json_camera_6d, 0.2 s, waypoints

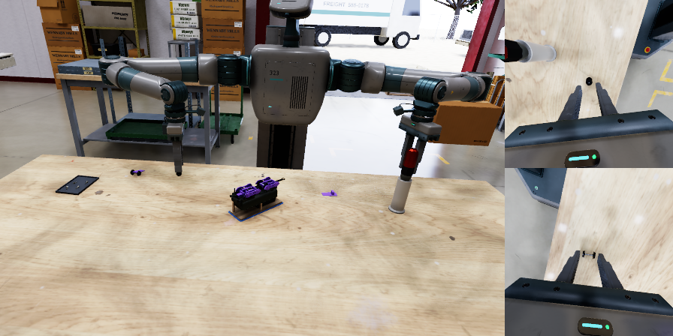R -262 -9 1124, -4 90 43, 12 43 -89, 44. L 522 -2 1057, -4 90 43, -24 -43 87, 35. Base. Camera 527, 4 -90 -44
{"right": {"position": [-0.262, -0.009, 1.124], "rotation": [0.992, -0.019, 0.127, 0.123, 0.432, -0.894], "gripper": 0.044}, "left": {"position": [0.522, -0.002, 1.057], "rotation": [-0.969, 0.071, -0.237, -0.244, -0.430, 0.869], "gripper": 0.035}, "base": [0.000, 0.000, 0.000]}

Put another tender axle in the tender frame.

{"right": {"position": [-0.262, 0.000, 1.129], "rotation": [0.992, -0.021, 0.125, 0.122, 0.438, -0.891], "gripper": 0.044}, "left": {"position": [0.521, -0.002, 1.058], "rotation": [-0.968, 0.074, -0.242, -0.249, -0.430, 0.868], "gripper": 0.035}, "base": [0.000, 0.000, 0.000]}
